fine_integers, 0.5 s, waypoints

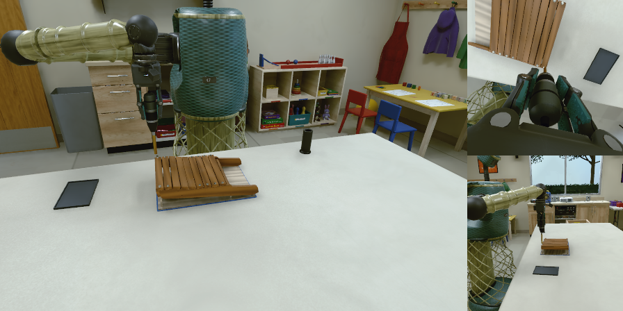R 585 -185 238, 0 0 -100, 18 -98 0, 35. Base. Camera 1463 4 517, -89 8 -45, 8 100 2
58500,-18457,23839,31269,2825,54,3523,0,0,0

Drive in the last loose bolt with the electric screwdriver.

58310,-18132,23137,31291,2806,60,2532,2,0,1
